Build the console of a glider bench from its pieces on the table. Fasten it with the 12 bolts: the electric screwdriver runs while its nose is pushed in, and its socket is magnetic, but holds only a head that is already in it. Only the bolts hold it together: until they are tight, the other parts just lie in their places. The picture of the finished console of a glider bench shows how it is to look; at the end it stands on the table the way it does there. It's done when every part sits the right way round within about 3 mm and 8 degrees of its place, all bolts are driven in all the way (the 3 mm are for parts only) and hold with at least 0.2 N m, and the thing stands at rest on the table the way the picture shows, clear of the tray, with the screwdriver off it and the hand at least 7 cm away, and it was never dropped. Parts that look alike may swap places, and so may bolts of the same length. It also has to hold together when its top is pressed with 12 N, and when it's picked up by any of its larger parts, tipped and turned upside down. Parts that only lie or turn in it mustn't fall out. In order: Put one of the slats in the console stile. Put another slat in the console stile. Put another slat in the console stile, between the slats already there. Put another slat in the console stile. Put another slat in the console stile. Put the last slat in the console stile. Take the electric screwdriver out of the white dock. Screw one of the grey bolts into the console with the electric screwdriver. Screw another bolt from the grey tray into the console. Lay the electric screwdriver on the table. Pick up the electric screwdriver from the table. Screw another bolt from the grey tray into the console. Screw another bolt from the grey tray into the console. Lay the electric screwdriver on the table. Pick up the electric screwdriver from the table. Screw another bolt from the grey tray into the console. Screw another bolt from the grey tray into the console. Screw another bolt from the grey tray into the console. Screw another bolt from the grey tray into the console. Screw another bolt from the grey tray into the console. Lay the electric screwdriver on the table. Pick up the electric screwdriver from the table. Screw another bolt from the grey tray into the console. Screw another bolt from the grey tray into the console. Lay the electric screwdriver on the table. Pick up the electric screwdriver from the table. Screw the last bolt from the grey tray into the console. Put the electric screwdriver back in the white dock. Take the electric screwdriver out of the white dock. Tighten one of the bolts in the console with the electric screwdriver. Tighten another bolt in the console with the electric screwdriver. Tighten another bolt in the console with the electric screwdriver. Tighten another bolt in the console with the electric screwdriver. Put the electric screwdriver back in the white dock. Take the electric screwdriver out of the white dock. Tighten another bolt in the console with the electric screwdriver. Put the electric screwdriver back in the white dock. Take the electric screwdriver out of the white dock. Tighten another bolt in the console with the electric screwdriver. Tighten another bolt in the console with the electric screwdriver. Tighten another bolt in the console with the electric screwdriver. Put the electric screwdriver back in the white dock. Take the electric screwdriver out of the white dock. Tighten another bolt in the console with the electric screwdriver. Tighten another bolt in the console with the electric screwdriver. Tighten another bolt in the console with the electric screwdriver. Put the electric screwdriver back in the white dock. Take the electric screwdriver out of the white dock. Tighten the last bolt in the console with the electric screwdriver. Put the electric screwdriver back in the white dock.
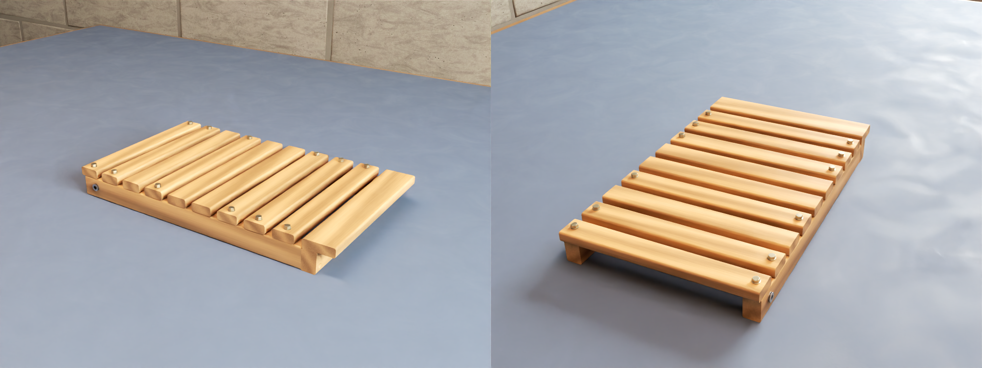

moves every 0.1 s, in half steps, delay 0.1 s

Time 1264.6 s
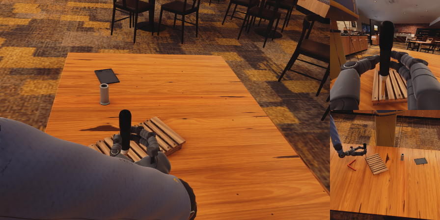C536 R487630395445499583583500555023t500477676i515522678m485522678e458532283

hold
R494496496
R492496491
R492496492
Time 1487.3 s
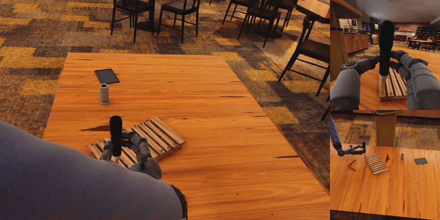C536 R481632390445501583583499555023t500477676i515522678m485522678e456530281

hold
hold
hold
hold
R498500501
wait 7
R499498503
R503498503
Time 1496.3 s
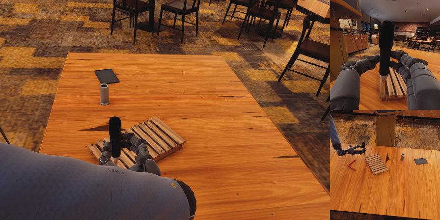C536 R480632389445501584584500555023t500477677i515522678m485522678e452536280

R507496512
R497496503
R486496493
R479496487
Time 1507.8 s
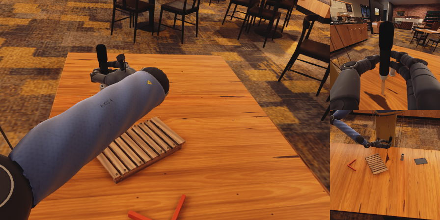C536 R459612462442520579581500559023t500476677i515522678m485522678e452568297

R477494590511500506500
R476494591511500506500
R478496592509500507500
R478498592509500507500m500482494
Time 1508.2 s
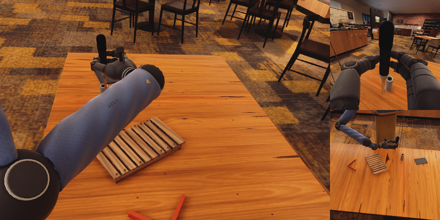C536 R454611485440509580580500560023t500476677i515521678m485522678e454586318

R478502586509500507500
R479504574509500505500e500538561
R486516549505500502500
R493532518503502501500
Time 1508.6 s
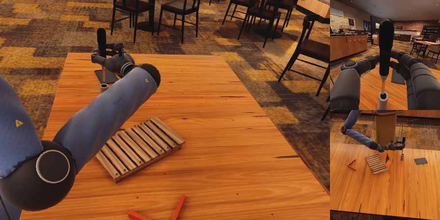C536 R451613500440502580580500560023t500477677i515522678m485522678e454594330

R496546502
R497548499
R496556502
R496564502
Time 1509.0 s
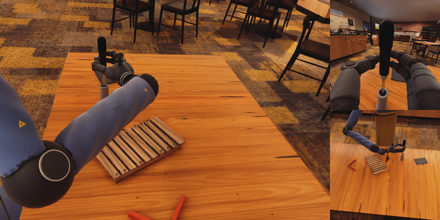C536 R451625501440501580580500560023t500477677i515521678m485522678e452598334

R498560501
R498548501
R496534502
R496524502t500522491i500481493m500483494
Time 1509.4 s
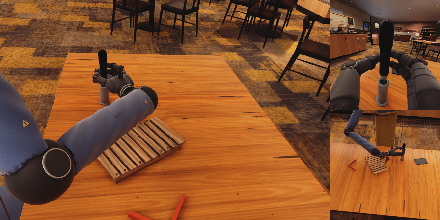C536 R451637502440501580580500560023t500477677i515521678m485522678e451600337

R496514500t500511496i500491497m500492497
Rt500499500i500500501m500500501
Rt500498500i500502500m500502500
Rt500497500i500503500m500503500
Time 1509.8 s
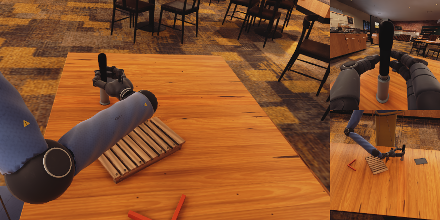C536 R451639501440501580580500560027t500474677i515523679m485523679e451601337

Rt500497500i500503499m500504499
Rt500496500i500505500m500505500
R498498501i500504500m500503500
Rm500502500
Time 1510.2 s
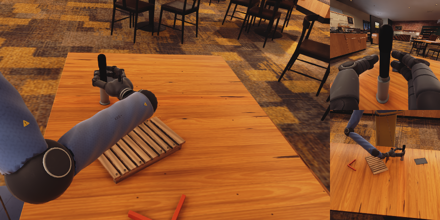C536 R451639501440501580580500560034t500471677i515527678m485527678e451601337

hold
hold
Rt500492500i500509500m500509500
Rt500483500i500517500m500517500
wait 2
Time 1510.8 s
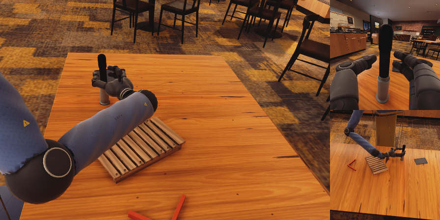C536 R451639501440501580580500560050t500463677i515536679m485536678e451601337

hold
hold
hold
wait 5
R498498501497500497500
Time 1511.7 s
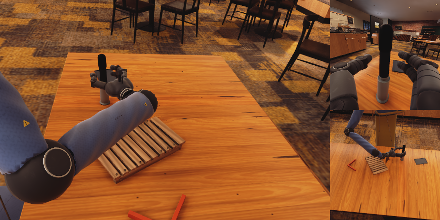C536 R451639501440501580580500560070t500453677i515545678m485545678e451601337

R496496502487498490500
R494494502474498480500e534464488
R495492504459500470500
R495490504448500459500
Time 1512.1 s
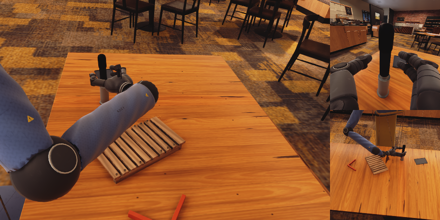C536 R450639502442524578580500560070t500453677i515545678m485545678e457594336

R493490505444498454500
R493490505443496453500
R494490507449488452500e571456589
R496492506456480453500
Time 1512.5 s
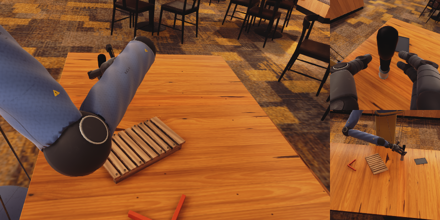C536 R450639502454565560579498562070t500453677i515545678m485545678e469586342

R494492507462476457500
R494492507467476464500
R493494505468478470500
R493494505470476471500e552438613
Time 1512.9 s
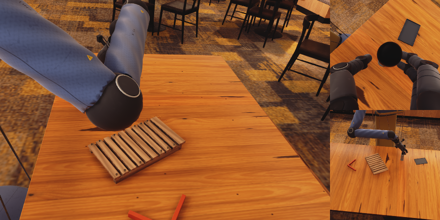C536 R450639503469589535567494574070t500453677i515545678m485545678e481577364

R493494505476468473500e556412602
R495496504481464476500e554402592
R495496504484460478500e544406583
R496496502492446482500e529430564
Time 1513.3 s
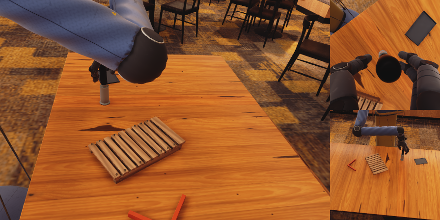C536 R449639503483598513542495591070t500453677i515545678m485545678e494556390

R496496502499432483500
R495498498503426486500e511468530
R496496500503426486500
R496498502501428487500e506470530
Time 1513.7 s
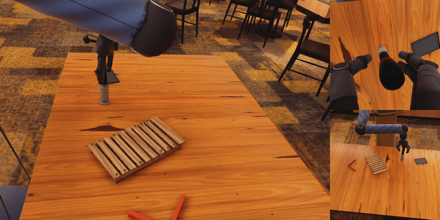C536 R450639503490599507488492599070t500453677i515545678m485545678e497547398

R497498503500428489500
R497496503500426489500e506470530
R494498502500426489500e507462532
R496498500498432490500e512432538
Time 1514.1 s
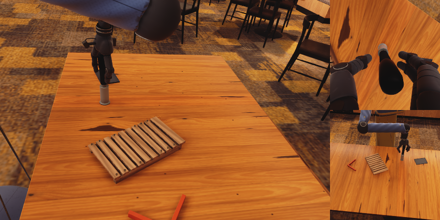C536 R449639503495600504442494581070t500453677i515545678m485545678e498542404

R496496502497442493500e517404545
R496496502498456494500e513412540
R498496501498472496500e507436527
R498496501499488498500
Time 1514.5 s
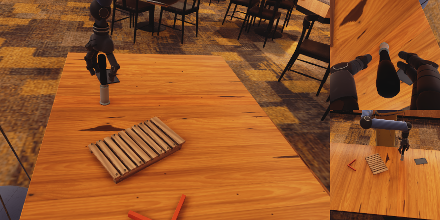C536 R449639503500600501414500551070t500453677i515545678m485545678e501522415

hold
R497496499
hold
hold
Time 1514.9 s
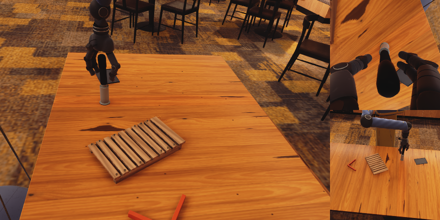C536 R450639503500600501413500550070t500453677i515545678m485545678e501521415

hold
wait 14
R498500501t500504500i500496500m500496500
R501506502497498499500t500505500i500495500m500495500e497488514
R502512504494498496500t500509500i500491500m500491500e495480530
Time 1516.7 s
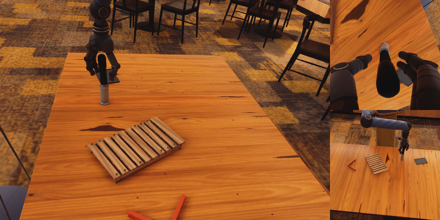C536 R450639503500600500413500550067t500455677i515544678m485544678e501521415

R503516503493500494500t500512500i500488500m500488500e493480535
R501518502495500493500t500506499i500495499m500496500e494484531
R500514500498500494500t500513497i500490498m500490498e496484521
R499512498t500515496i500488497m500488497e497488512
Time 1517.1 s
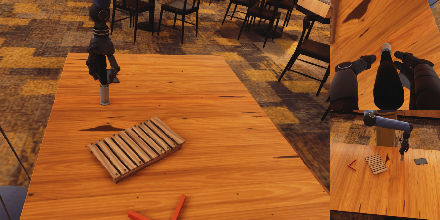C536 R451644503504600496413506549045t500466676i515533678m485534678e500516424

R499512498t500519494i500484496m500484496
R497512499t500516495i500486497m500487497
R497512499t500509498m500491499
R497516499t500503500i500494500m500499501
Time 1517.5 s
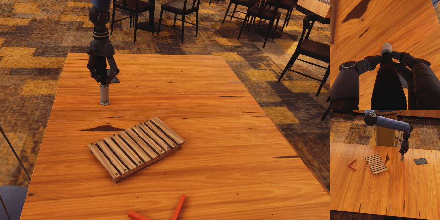C536 R451645503505600496413506549019t500480673i515523676m485519675e499515424

Rt500499502i500497501m500502502
Rt500501501i500497500m500502501
Rt500509498i500491498m500496499
Rt500516494i500486496m500490497
Ri500486495m500490496
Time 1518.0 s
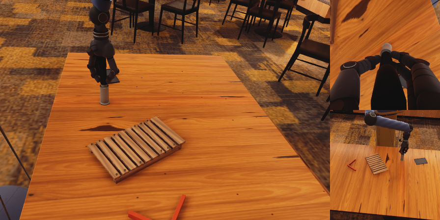C536 R451645503504600496413506549018t500480674i515523677m485518676e499515424

Rt500518493i500483495m500488496
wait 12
R497512499
R497506499
R497498499
R497490499e502480504
R497478499e502456510
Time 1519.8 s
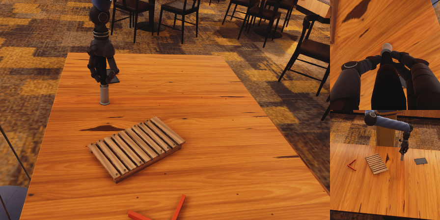C536 R451645503504600496413506549018t500481675i515523677m485518676e500514425

R498464501t500518492i500481494m500487495e501448508
R496454502
R494458501
R496468500t500519492
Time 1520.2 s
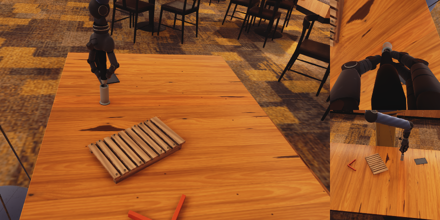C536 R451637503505600496413506549017t500480675i515522678m485518676e500505426

R499472503
R498482501m500488496
hold
hold
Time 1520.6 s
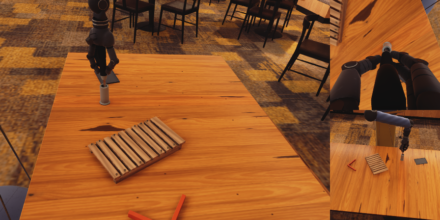C536 R451634503505600496413506549017t500480675i515522678m485518676e500503425

R496494502
hold
R498496501
R498496501
R499480498501500502500
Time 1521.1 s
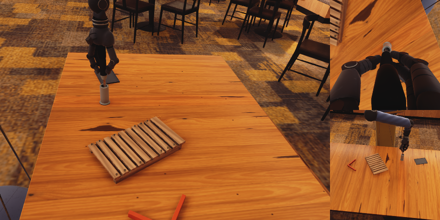C536 R451633503505600496413506549017t500480675i515522678m485517676e500502425

R501460497502500504500e508476477
R503442497504500505500
R505434496505500507500
R506440498
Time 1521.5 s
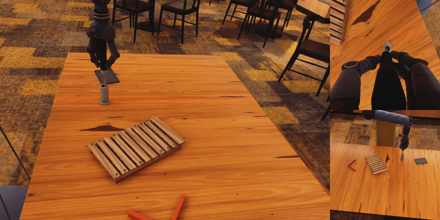C536 R452624502502600499413502549017t500480675i515522678m485517676e501498421

R502460499502500504500e504476479
R498478501
R498492501
hold
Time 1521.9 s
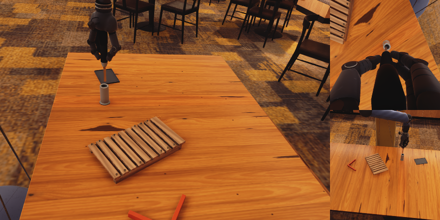C536 R453618502500600500413500549017t500480675i515522678m485517676e503492416

hold
hold
hold
B500500497
B500500487
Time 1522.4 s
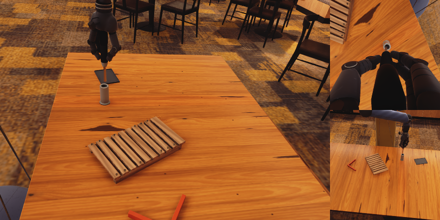C536 R453618502499600500413500549017t500480675i515522678m485517676e503492416

B499500471
B498501455
B498501444
B498500437
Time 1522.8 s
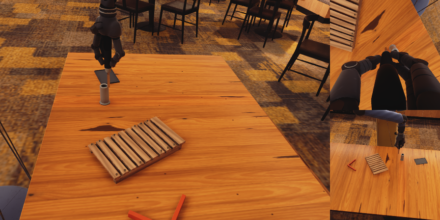C536 R461618484500600500420500560017t500480675i515522678m485517676e499492392

B498500435
B498501439
B498501448
Rm500488495 B499500462
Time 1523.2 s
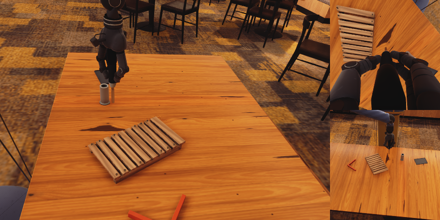C536 R468618460499600500431499572017t500480675i515522678m485517676e492492367

B500500479
hold
hold
hold
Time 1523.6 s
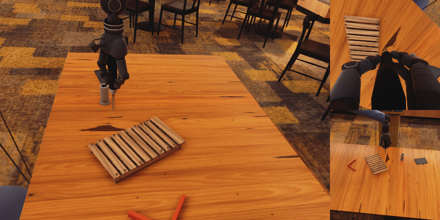C536 R469618452499600500435499576017t500480675i515522678m485517676e487492354

hold
hold
hold
hold
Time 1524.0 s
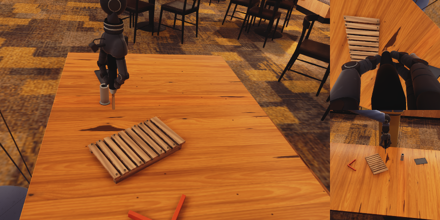C536 R469618452500600500435500576017t500480675i515522678m485517676e487492354

hold
hold
hold
hold
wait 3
